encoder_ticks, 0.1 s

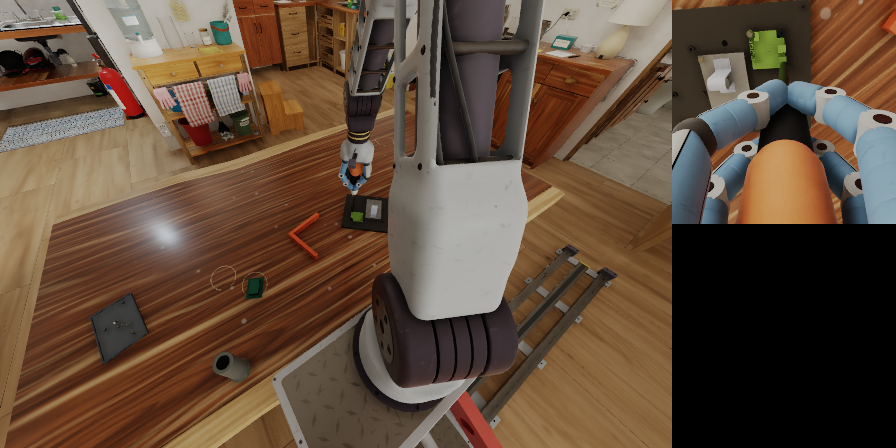R joints 27 27 117 0 36 -71, 709 -218 910, -1 0 -100, 71 70 -1, 0, tips 20 -4 146, 18 9 146, -18 6 146, -18 -6 146. Torso joints 406. Base. Head -34 50. Camera 277 147 1372, 53 -36 -77, -56 -83 0
2356,2358,3383,2045,2453,1239,0,20,-4,146,18,9,146,-18,6,146,-18,-6,146,406,0,0,2048,1660,2617

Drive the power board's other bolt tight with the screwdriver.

2357,2356,3384,2047,2451,1237,0,18,8,140,18,-8,138,-18,-10,137,-18,10,138,406,0,0,2048,1661,2617
